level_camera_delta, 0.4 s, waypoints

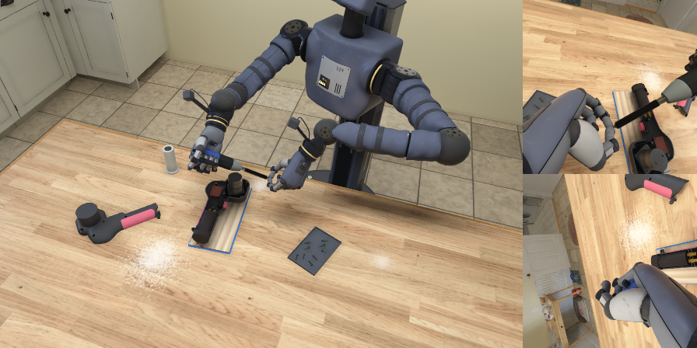R -150 720 746, 13 -5 -99, -57 81 -12, 0, tips 37 64 103, 20 39 69, 5 37 69, -9 34 68, -23 32 67. L 25 842 829, -66 67 34, 16 -31 94, 0, tips 18 -40 106, 19 -52 107, 6 -45 62, -10 -43 56, -22 -42 51. Base. Camera 1016, 0 70 71, 100 0 0

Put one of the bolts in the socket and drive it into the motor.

R501500499501500499500t497510494i500506483m499506481r500506479l501507478 L501498499496498500500t502490495i503512490m500501501r500500500l501502501 B500500500
